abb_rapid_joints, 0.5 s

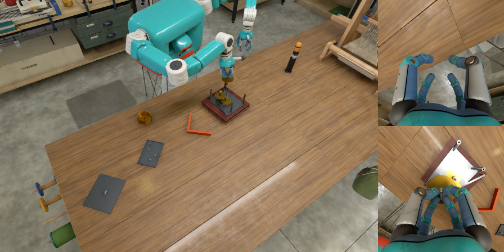R joints 90 27 -63 96 -98 91 8, 450 7 959, 17 13 -98, -22 -96 -16, 10, tips 0 -11 123, 12 0 123, 0 12 123, -11 0 123. L joints 94 90 -91 132 -81 76 -31, 350 325 925, 1 1 -100, -1 -100 -1, 44, tips 0 28 123, 29 0 123, 0 -29 123, -29 0 123. Torso joints 382. Base. Camera 973 -928 1845, -40 47 -79, 76 66 0
T_ROB_R: MoveAbsJ [89.8,27.4,-63.3,95.6,-98.2,91.2,8.3], vmax, fine, tool0;
T_ROB_R: g_MoveTo 9.7;
T_ROB_R: Set_thumb [0.0,-11.1,123.0];
T_ROB_R: Set_index [12.3,0.0,122.9];
T_ROB_R: Set_middle [0.0,12.1,122.9];
T_ROB_R: Set_ring [-10.8,0.0,122.9];
T_ROB_L: MoveAbsJ [94.3,89.5,-90.6,131.8,-81.2,75.6,-31.1], vmax, fine, tool0;
T_ROB_L: g_MoveTo 43.6;
T_ROB_L: Set_thumb [0.0,28.5,123.4];
T_ROB_L: Set_index [28.5,0.0,123.0];
T_ROB_L: Set_middle [0.0,-28.6,122.8];
T_ROB_L: Set_ring [-28.8,0.0,123.3];
Set_torso [382.0];
Set_base [0.0,0.0,0.0];

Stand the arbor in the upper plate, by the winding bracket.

T_ROB_R: MoveAbsJ [85.3,26.9,-66.9,97.7,-102.8,87.6,9.7], vmax, fine, tool0;
T_ROB_R: g_MoveTo 0.0;
T_ROB_R: Set_thumb [1.0,4.0,114.1];
T_ROB_R: Set_index [-9.7,3.0,108.9];
T_ROB_R: Set_middle [4.0,-10.9,107.1];
T_ROB_R: Set_ring [8.2,3.0,110.9];
T_ROB_L: g_MoveTo 43.2;
T_ROB_L: Set_thumb [0.0,28.3,123.4];
T_ROB_L: Set_index [28.6,0.0,123.0];
T_ROB_L: Set_middle [0.0,-28.7,122.8];
T_ROB_L: Set_ring [-28.9,0.0,123.3];
